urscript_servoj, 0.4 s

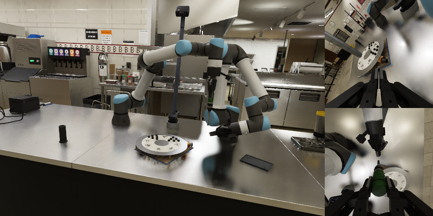R joints 57 35 44 79 90 -21, 345 263 352, 1 0 -100, 98 -20 1, 30. L joints -43 -1 140 76 51 -28, 351 303 118, -7 -93 -37, -67 32 -67, 2. Camera 1476 231 532, -95 -21 -25, -23 97 5
servoj([0.9965, 0.6065, 0.7594, 1.3722, 1.5791, -0.3683]) # right
rq_move(166) # right
servoj([-0.7558, -0.0172, 2.4355, 1.3328, 0.8919, -0.4920]) # left
rq_move(250) # left

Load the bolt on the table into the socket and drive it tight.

servoj([0.9959, 0.6053, 0.7610, 1.3744, 1.5777, -0.3691]) # right
rq_move(255) # right
servoj([-0.8025, 0.1955, 2.3650, 1.1187, 0.8953, -0.1496]) # left
rq_move(255) # left
